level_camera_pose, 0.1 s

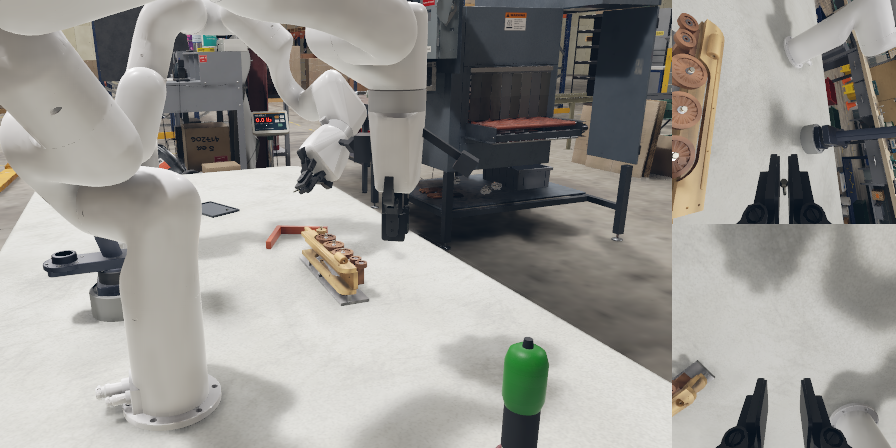R 80 222 756, 1 100 0, -27 0 -96, 26. L -64 255 1156, -38 46 -80, -58 -80 -18, 6. Camera 1201, 0 29 96, 100 1 0
R520555439501600500473500404026 L484564539462546420442420482006

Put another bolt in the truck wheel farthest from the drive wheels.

L492565529462538416426433503004
